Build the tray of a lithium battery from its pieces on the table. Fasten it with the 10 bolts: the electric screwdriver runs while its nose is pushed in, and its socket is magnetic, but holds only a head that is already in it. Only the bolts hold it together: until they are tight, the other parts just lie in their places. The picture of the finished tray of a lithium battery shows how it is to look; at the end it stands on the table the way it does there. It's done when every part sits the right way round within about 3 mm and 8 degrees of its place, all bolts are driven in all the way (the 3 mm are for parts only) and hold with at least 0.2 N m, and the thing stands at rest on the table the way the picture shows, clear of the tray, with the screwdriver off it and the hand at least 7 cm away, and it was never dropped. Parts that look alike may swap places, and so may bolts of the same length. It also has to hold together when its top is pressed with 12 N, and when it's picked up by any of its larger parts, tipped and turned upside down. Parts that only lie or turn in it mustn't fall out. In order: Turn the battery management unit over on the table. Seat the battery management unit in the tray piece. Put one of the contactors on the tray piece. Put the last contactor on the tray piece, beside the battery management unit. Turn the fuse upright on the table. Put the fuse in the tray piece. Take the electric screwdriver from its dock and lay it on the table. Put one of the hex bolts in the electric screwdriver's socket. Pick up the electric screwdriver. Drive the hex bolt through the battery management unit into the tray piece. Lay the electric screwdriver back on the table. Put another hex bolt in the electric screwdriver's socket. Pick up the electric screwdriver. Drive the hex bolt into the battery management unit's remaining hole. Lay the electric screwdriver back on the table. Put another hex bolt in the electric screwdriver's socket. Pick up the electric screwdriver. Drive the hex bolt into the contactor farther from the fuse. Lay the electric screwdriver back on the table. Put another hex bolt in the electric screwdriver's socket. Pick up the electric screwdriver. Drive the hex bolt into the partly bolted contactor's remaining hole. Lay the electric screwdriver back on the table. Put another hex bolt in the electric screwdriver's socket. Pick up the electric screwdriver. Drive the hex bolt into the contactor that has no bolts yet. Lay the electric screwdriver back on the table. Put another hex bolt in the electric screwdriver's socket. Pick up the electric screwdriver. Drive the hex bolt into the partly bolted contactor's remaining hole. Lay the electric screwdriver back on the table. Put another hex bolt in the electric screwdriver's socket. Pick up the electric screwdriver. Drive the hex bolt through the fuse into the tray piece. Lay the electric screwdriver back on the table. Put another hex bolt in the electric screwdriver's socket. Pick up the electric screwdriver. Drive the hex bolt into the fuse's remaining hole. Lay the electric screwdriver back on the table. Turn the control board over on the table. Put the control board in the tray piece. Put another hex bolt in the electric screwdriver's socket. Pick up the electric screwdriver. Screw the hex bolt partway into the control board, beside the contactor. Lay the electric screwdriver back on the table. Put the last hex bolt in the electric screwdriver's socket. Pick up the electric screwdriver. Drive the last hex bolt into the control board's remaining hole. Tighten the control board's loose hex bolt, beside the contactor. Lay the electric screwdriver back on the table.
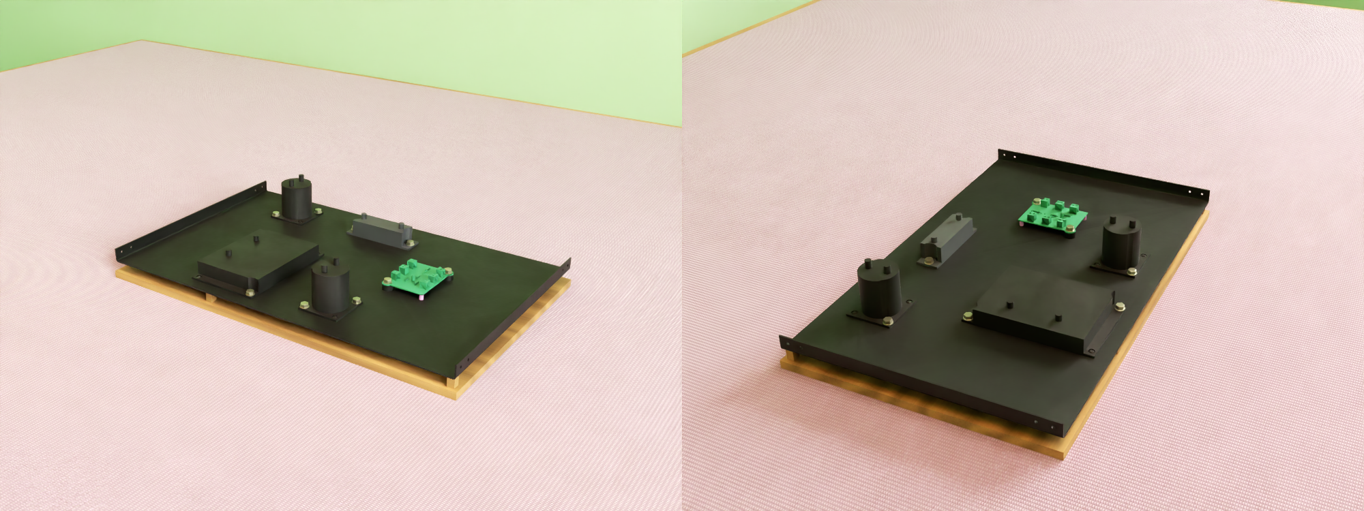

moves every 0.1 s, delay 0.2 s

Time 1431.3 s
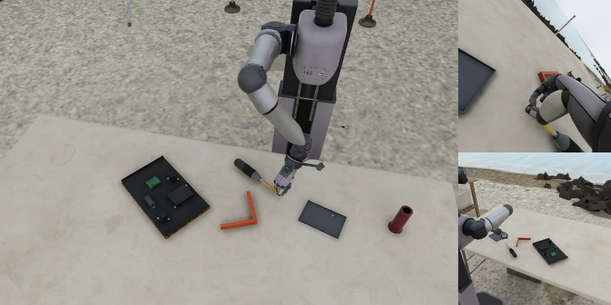C549 R548768432502600497425499433000t515535590i516543590m506536557r492535551e517670468

hold
hold
hold
hold
hold
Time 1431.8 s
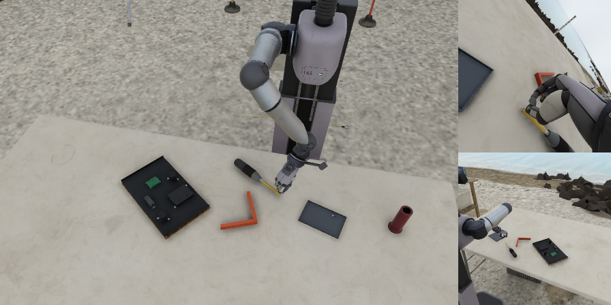C549 R548765432499600501425500433000t515535590i516543590m506536557r492535551e519667468

hold
hold
hold
hold
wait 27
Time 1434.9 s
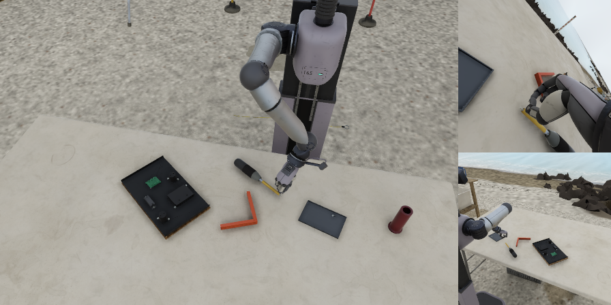C549 R548765432499600501425500433000t515535590i516543590m506536557r492535551e519667468

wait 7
B499501500
B495507500
B488516500
B481526499
B476535499
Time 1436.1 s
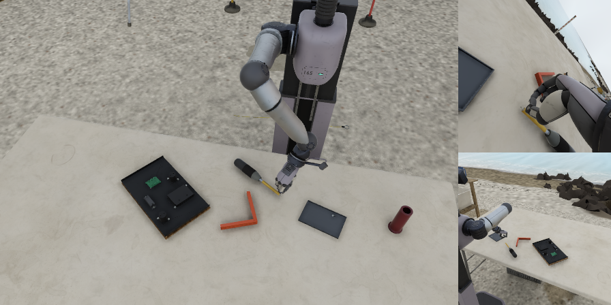C549 R549766433499600501425500433000t515535590i516543590m506536557r492535551e523667469

B471542499
B467547499
B464550498
B462552498
